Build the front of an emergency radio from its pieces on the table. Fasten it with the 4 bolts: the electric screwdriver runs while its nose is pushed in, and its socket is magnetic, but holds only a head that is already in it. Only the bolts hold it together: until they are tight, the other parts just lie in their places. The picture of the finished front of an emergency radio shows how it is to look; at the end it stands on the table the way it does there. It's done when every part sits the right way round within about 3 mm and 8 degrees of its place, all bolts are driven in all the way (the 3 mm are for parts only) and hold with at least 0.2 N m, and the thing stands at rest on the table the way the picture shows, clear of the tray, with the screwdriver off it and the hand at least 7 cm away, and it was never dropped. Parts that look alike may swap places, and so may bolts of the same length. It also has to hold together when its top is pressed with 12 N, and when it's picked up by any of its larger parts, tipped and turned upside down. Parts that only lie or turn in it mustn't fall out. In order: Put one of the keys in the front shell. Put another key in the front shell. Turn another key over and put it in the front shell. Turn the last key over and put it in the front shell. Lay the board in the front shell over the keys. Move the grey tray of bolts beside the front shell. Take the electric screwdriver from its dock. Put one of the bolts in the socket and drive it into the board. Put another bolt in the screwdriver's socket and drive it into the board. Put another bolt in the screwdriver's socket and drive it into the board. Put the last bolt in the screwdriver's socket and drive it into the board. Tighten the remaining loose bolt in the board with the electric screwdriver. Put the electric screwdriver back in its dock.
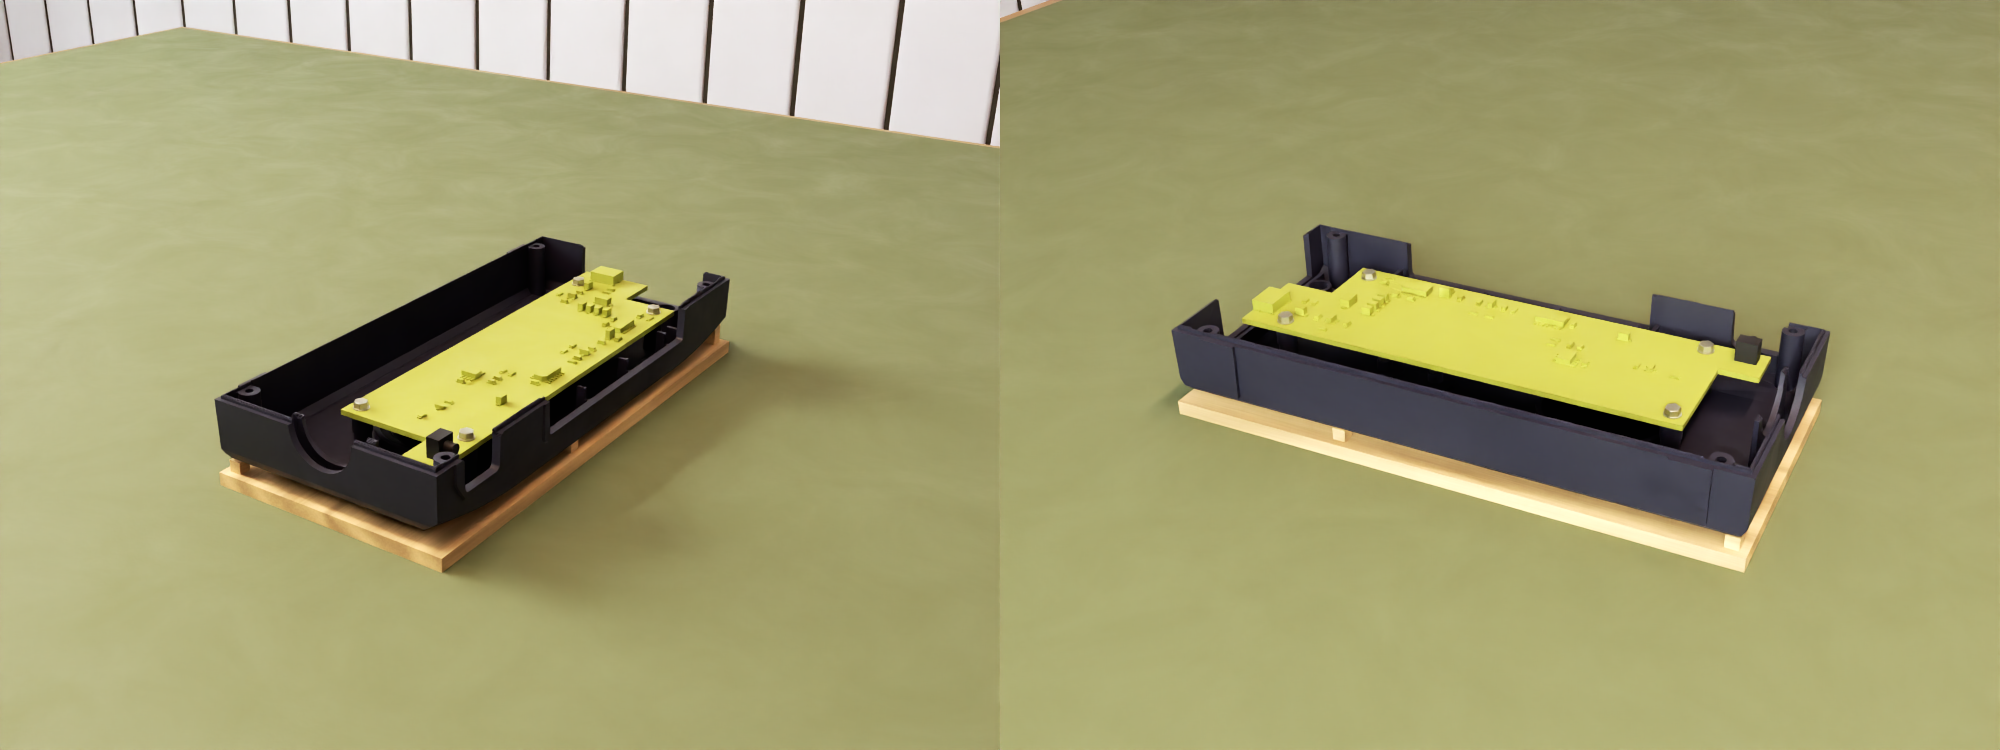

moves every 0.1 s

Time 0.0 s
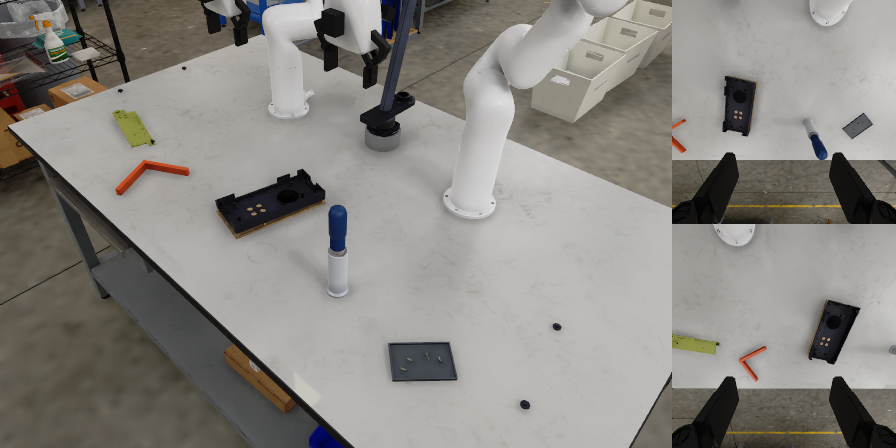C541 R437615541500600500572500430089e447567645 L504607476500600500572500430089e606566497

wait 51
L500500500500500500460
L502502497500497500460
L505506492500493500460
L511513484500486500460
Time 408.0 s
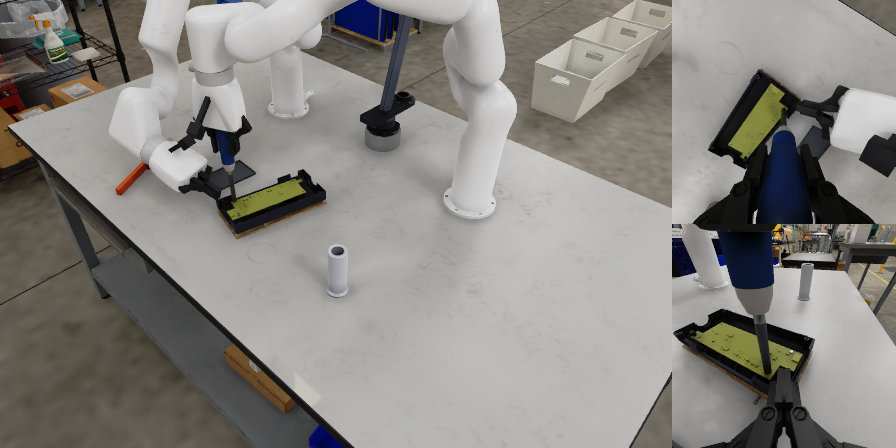C541 R428687493582534454451500413000e425586574 L438656493499600501406499535034e543571497

hold
L502508500
L502508500
hold
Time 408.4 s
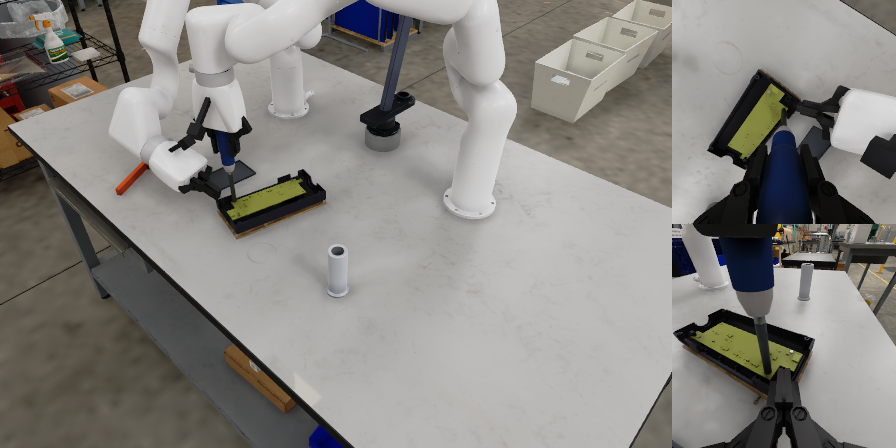C541 R428687493582534454451500413000e425586574 L438656493499600501406499535034e543571497

hold
R500501500
R500502500 L502508500
R500502500
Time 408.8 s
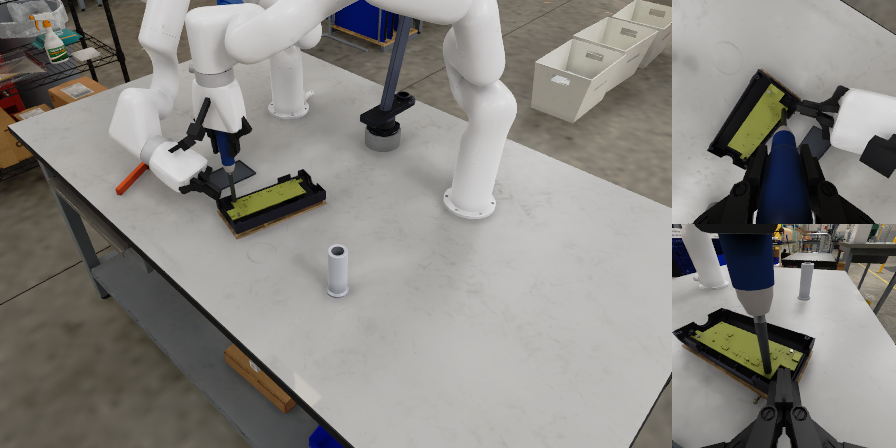C541 R428687493582534454451500413000e425587574 L438656493499600501406499535034e543571497

R500502500
R500502500
hold
R500503500
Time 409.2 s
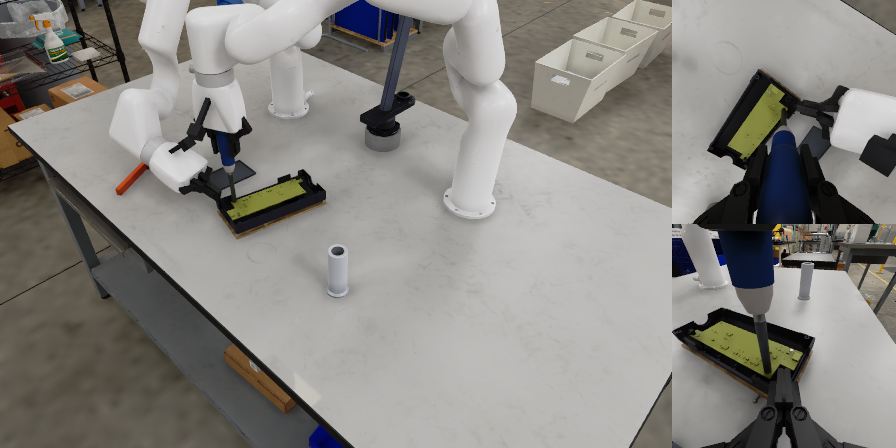C541 R428687493582534454452500413000e425587574 L438657493499600501406499535034e543571497

hold
L502508500
hold
hold
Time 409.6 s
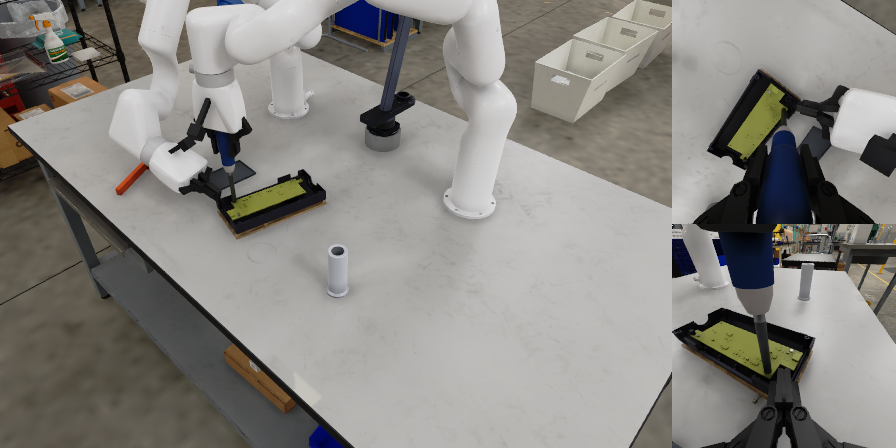C541 R428687493582534454452500412000e424587574 L438657493499600501406499535034e543571497

hold
hold
L502508500
hold
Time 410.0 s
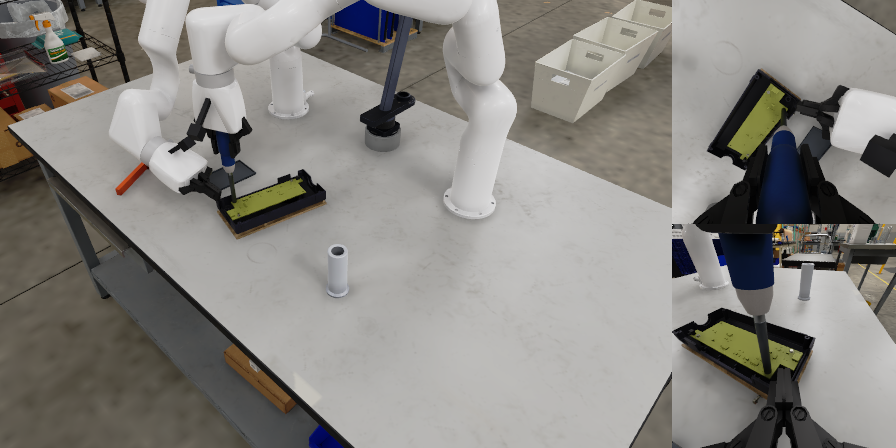C541 R428687493582534454452500412000e424587574 L438657493499600501406499535034e543571497

hold
L502508500
hold
hold
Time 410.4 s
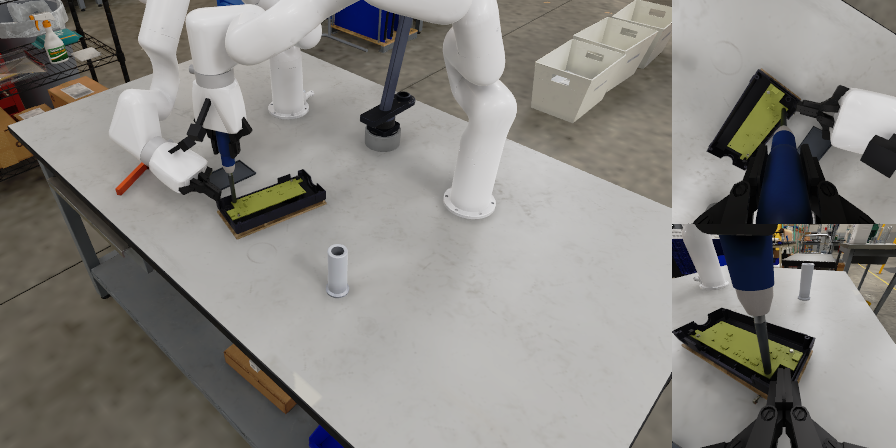C541 R428687493582534454452500412000e424587574 L438657493499600501406499535034e542571497

L502508500
hold
hold
hold
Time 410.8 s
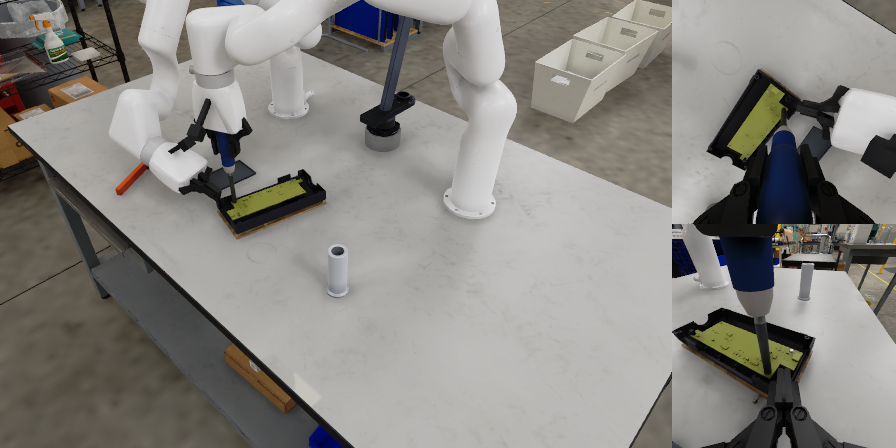C541 R428687493582534454452500412000e424587574 L438657493499600501406499535034e542571497

hold
hold
hold
hold
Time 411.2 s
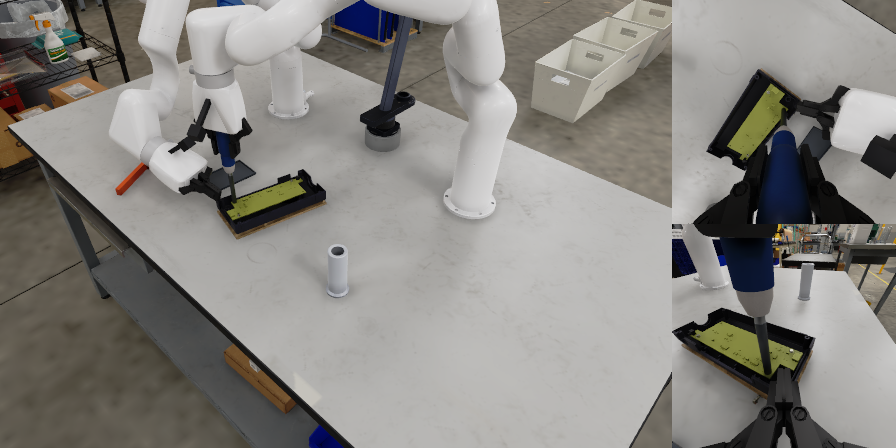C541 R428687493582534454452500412000e424587574 L438657493499600501406499534034e542571497

hold
hold
L501506500
L501502500
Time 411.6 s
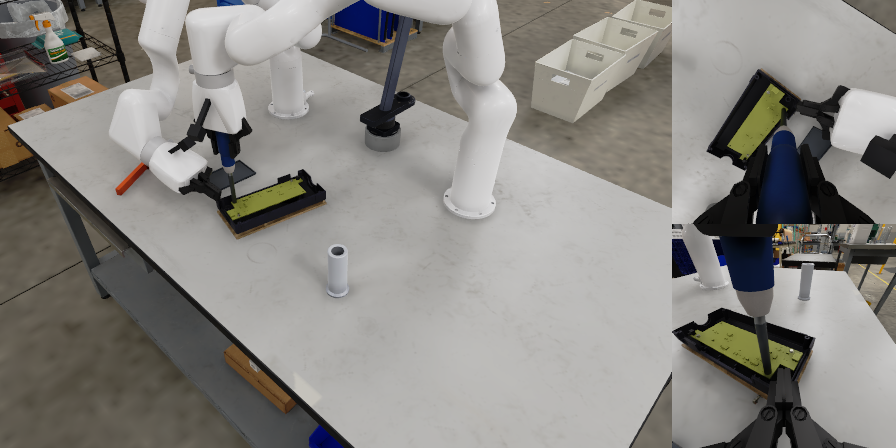C541 R428687493582534454452500412000e424587574 L438657493500600501406499535034e542571497

L500500500
L500500500
hold
hold
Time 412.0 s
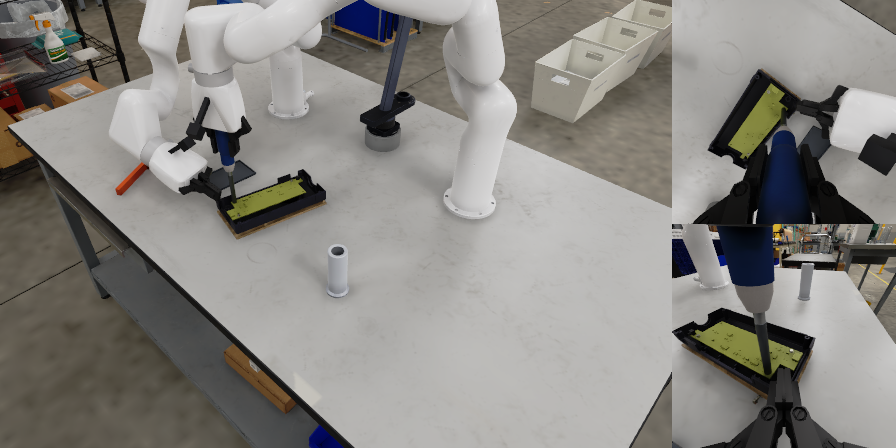C541 R428687493582534454452500412000e424587574 L438656493500600501406499535034e542571497

hold
hold
hold
hold
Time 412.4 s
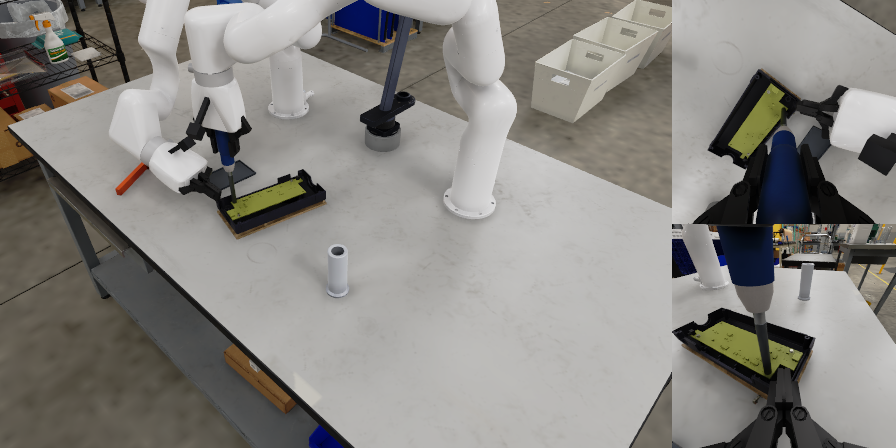C541 R428687493582534454452500412000e424587574 L438656493500600501406499535034e542571497

hold
hold
hold
hold
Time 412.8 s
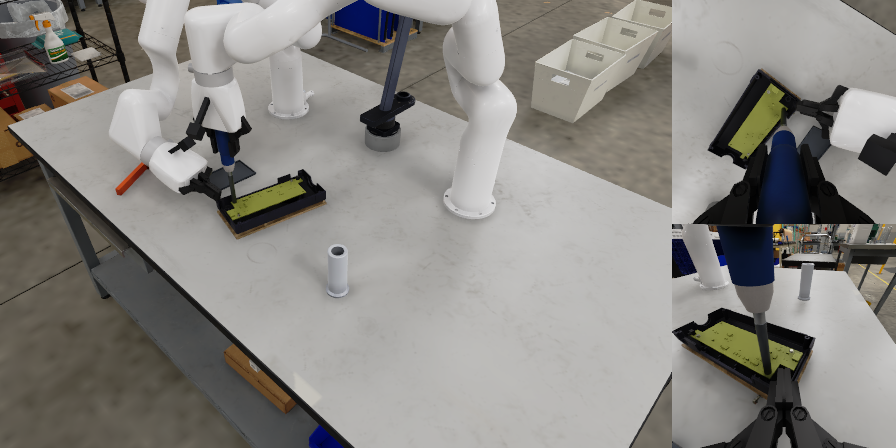C541 R428687493582534454452500412000e424587574 L438656493500600501406499535034e542571497

hold
L500501500
L500499500
L500497500
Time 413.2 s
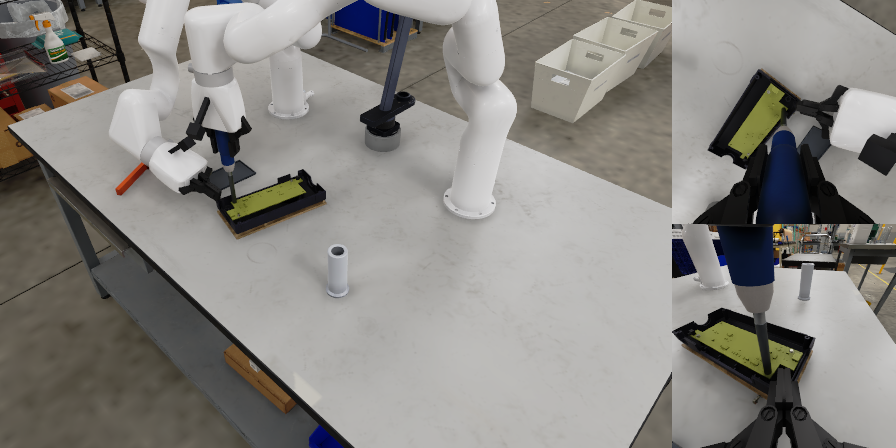C541 R428687493582534454452500412000e424587574 L438656493500600501406499535034e542571497

L500495500
L500493500
L499490500
L499489500
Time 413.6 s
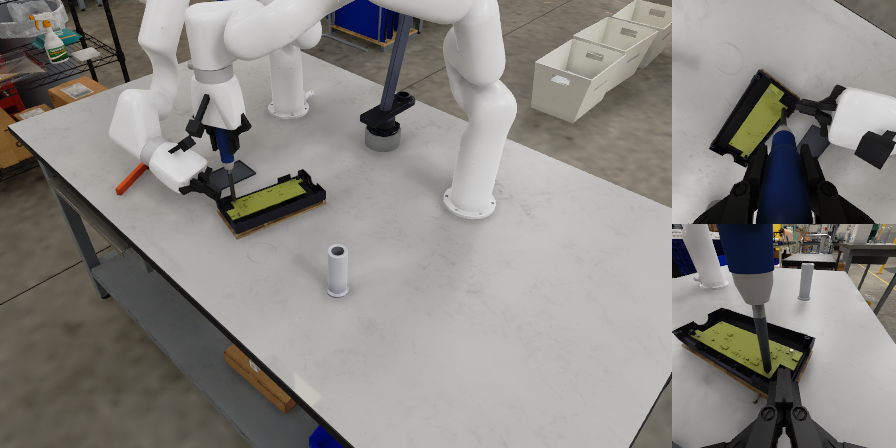C541 R428687493582534454452500412000e424587574 L438654493499600501406499535034e543571497

L500493500
L501498500
L499497500
L499497500
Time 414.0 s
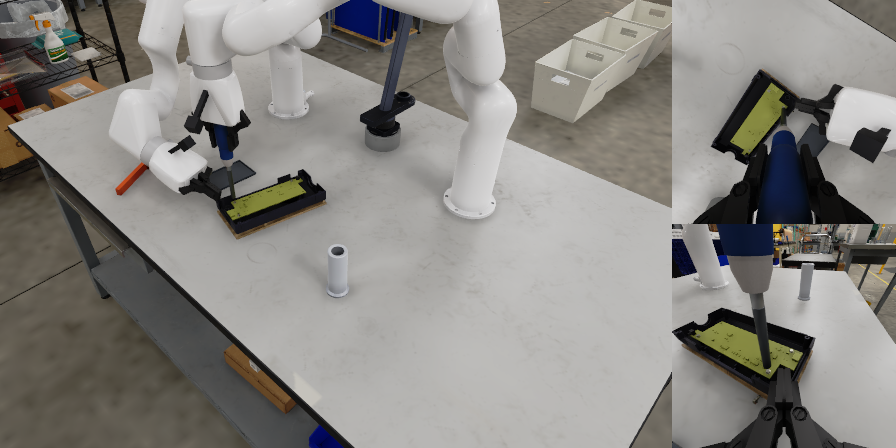C541 R428687493582534454452500412000e424587574 L438652493500600501406499535034e543571497

hold
hold
hold
hold
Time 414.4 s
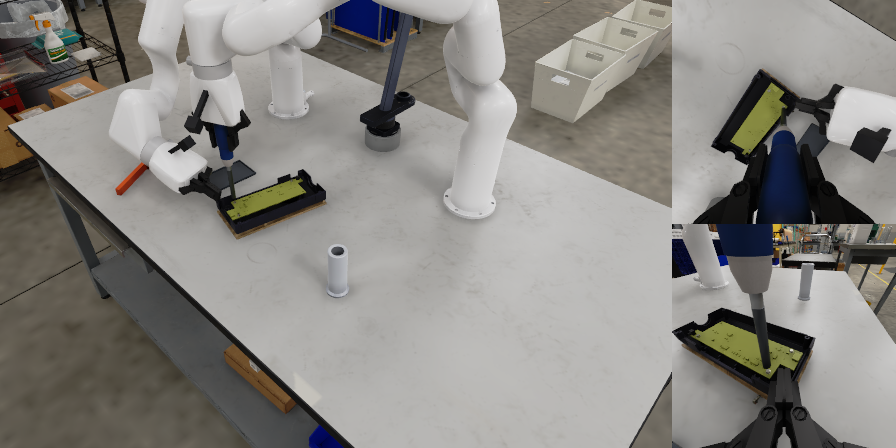C541 R428687493582534454452500412000e424587574 L438653493500600501406499535034e543571497

hold
hold
hold
hold
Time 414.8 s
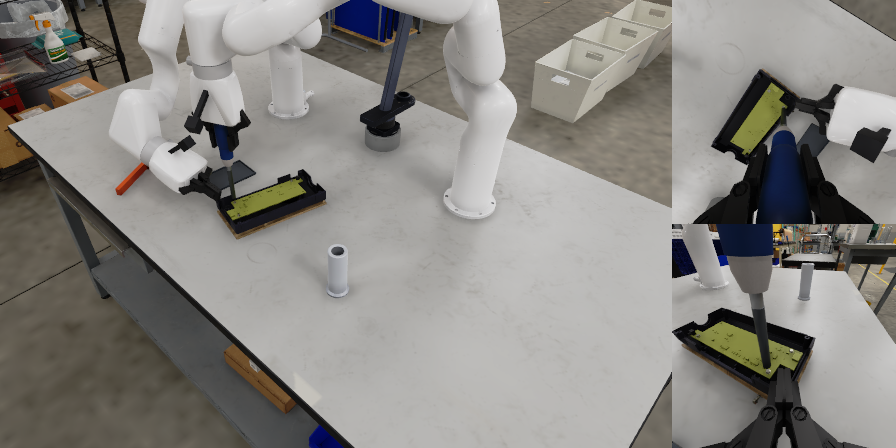C541 R428687493582534454452500412000e424587574 L438652493500600501406499535034e543571497

hold
hold
hold
hold
